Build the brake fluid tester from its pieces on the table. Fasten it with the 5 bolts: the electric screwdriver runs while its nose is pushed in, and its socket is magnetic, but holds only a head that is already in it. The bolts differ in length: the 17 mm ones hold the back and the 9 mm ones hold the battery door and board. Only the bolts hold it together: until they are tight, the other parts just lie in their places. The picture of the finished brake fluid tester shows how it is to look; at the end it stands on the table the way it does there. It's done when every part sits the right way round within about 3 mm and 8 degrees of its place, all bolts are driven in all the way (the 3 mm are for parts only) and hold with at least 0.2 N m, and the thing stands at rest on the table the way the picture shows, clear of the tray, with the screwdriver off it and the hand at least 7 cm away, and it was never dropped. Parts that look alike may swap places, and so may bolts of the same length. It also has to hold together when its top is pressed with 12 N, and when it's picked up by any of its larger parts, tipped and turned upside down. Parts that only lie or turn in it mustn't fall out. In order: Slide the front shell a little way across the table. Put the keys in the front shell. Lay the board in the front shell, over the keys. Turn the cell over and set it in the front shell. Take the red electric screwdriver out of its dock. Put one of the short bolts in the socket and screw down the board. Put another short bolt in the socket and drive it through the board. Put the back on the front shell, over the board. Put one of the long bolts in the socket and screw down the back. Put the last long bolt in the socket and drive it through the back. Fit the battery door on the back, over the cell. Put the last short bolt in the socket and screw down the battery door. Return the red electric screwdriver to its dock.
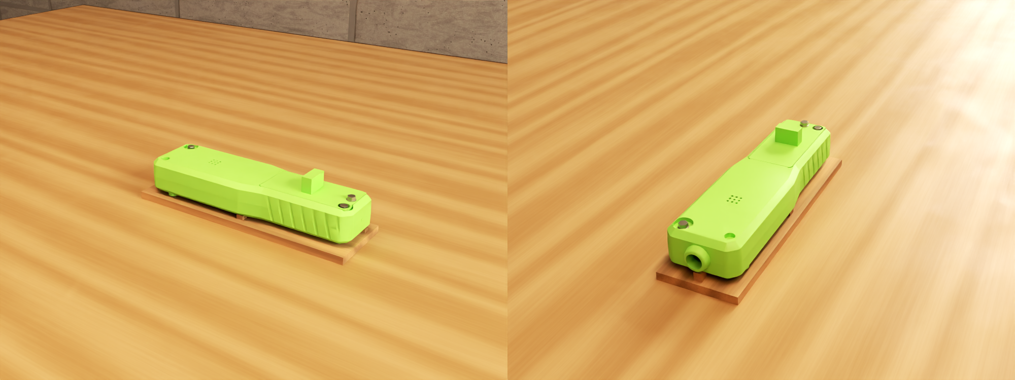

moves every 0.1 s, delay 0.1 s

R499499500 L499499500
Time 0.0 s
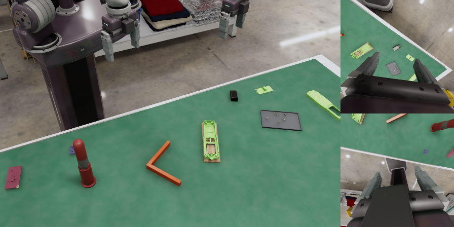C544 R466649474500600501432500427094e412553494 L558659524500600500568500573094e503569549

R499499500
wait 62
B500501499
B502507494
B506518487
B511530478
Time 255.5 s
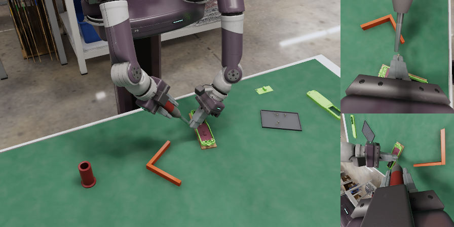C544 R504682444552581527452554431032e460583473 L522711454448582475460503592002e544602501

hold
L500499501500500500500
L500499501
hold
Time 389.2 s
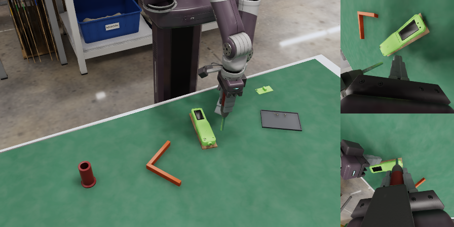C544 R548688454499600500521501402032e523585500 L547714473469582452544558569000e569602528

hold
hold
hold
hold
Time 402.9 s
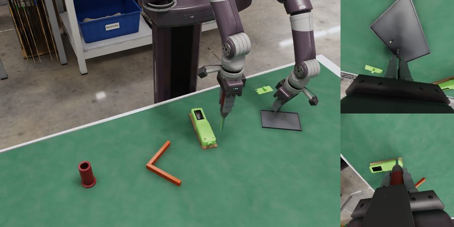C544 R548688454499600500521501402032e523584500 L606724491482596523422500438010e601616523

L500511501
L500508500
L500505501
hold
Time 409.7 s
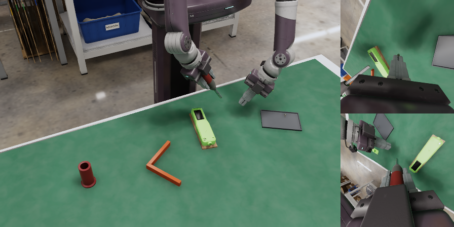C544 R536682479548584526450551430032e501576503 L570713487453588499583544464002e591602523

L489496500511474504500
L489497501511474504500
L489497500511474504500
L490497501511474504500
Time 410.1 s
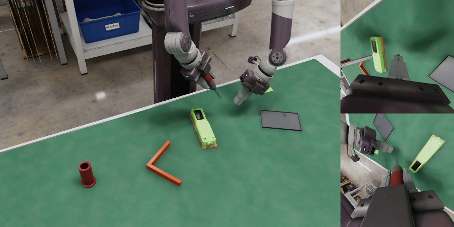C544 R536682479548584526450551430032e501576503 L565712487450586494586550505002e589601523

L491498501511474504500
L491498501512474504500
L491498501512475504500
L492498502512475505500
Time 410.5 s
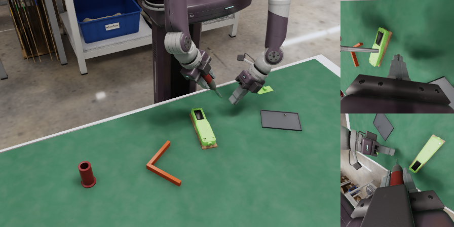C544 R536682479548584526450551430032e501576503 L561711487449585489574550546002e587599523

L492497502511474505500
L493497503512474505500
L493498503512475505500
L494499503512475505500
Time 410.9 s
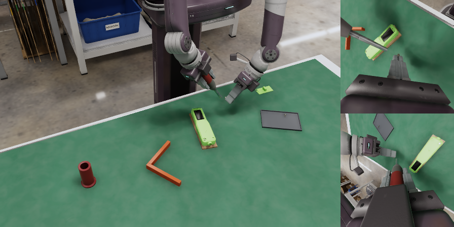C544 R536682479548584526450551430032e501576503 L557710487448584485547543577002e585598523

L494499503512474505500
L494499504513474505500
L495499503513474505500
L495500504512475506500
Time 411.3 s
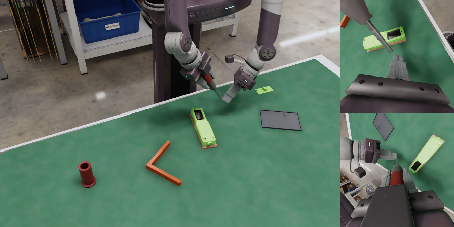C544 R536682479548584526450551430032e501576503 L555710488449584481510528595002e583597523

L496500504512475506500
L496500505511476505500
L497500504510480504500
L498500503508485503500
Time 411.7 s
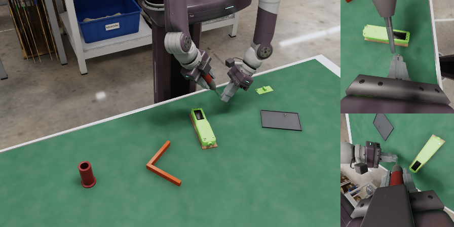C544 R536682479548584526450551430032e501576503 L553711489450583477473510596002e581596523

L499499502505489502500
L499499502503493502500
hold
hold
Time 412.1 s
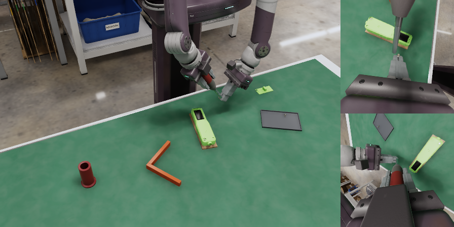C544 R536682479548584526450551430032e501576503 L552711489451584476456501590002e580596523

hold
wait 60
R500499502
R499500503
R498502505
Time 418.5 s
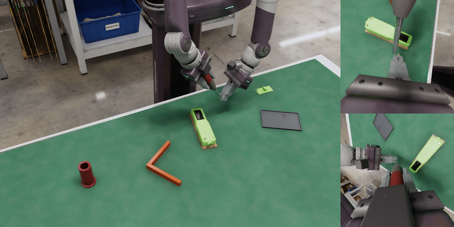C544 R536682479548584526450551430032e501576503 L552711489451584476456500590002e580596523

R497503506
R498504507
R498503506
R500502505
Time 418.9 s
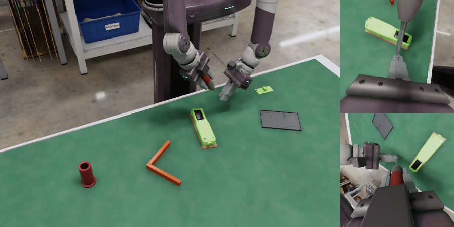C544 R535683481548584526450551430032e501577503 L552711489451584476456500590002e580596523

R501501504
R501501503
R501501502
L500498501
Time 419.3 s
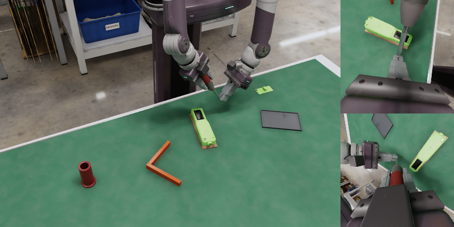C544 R535685482548584526450550430032e501577503 L552711490451584476456500590002e580596523

hold
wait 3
R501500502499499500500
R501500502496493498500
R501501502491485496500
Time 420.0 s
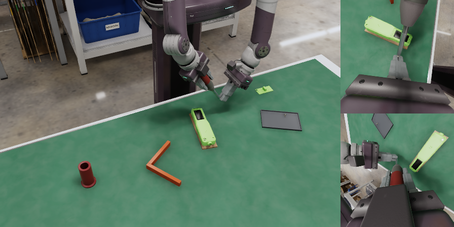C544 R535685482548584526450551429032e501578503 L552711490451584476456500590002e580596523

R501501502483471492500
R501500502476459488500
R501500503472453487500
R501500503471452486500
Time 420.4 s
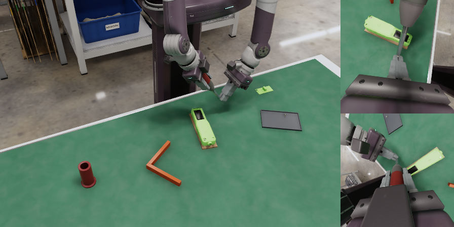C544 R535685481548584525487535407032e501578505 L552711490451584476456500590002e580596523

R501499502472453486500
R501498502475458488500
R501499502488480494500
R500499502503505501500
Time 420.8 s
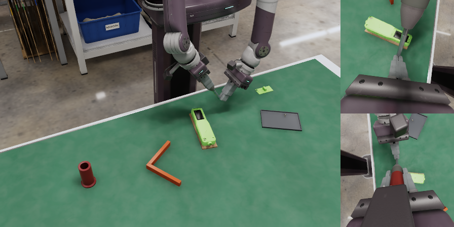C544 R536685482548585523552493415032e500580508 L552711490451584476456500590000e580596523

R500498501508512503500
hold
R500498501
hold
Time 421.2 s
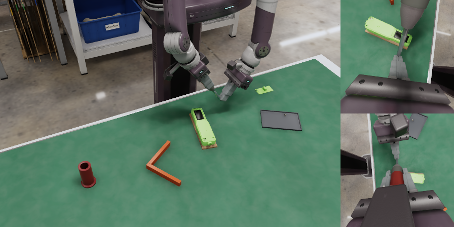C544 R535685482548585523547497412032e500580508 L552711489451584476456500590000e580596523

hold
hold
hold
L500500502500500500514
hold
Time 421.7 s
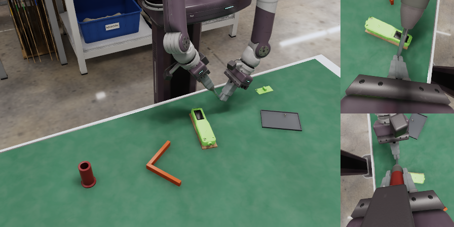C544 R535685482548585523547497412032e500580508 L552711490451584476456500590002e580596523

hold
hold
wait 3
L502497501
L503495502
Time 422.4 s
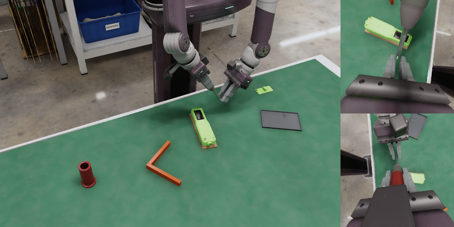C544 R535685482548585523547497412032e500580508 L552711490451584476456500590016e580596523

L505492504
L506490505
L505490504
L504493503
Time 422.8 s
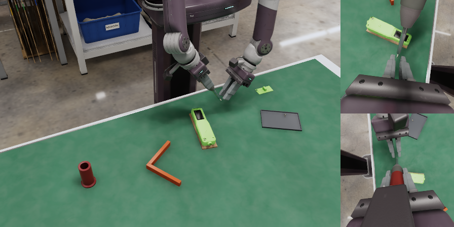C544 R535685482548585523547498412032e500580508 L554708491451584476456500590016e581593524

L502496502
hold
L500499501
hold
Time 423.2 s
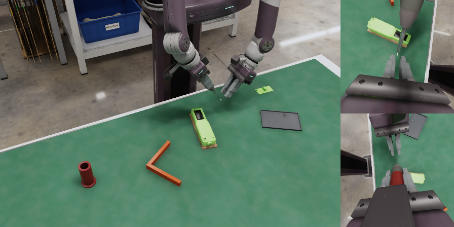C544 R535685482548585523547497412032e500580508 L555706491451584476456500590016e582592525

hold
hold
hold
hold
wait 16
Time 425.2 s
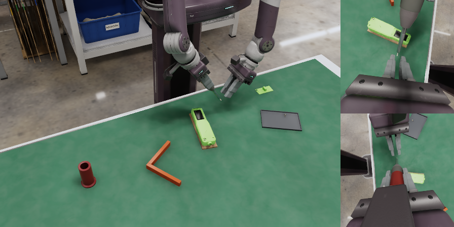C544 R535685482548585523547497412032e500580508 L555706491451584476456500590016e582592525

hold
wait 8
B500497500
B498485500
B496470500
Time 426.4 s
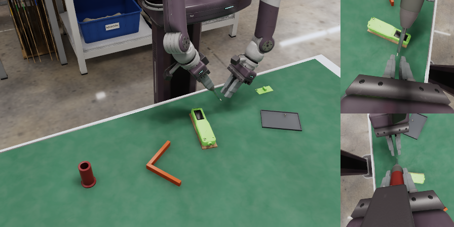C544 R535685482548585523547497412032e500580508 L554706491451584476456500590016e582592525

B495459500
B495457499
B496464499
B498480500
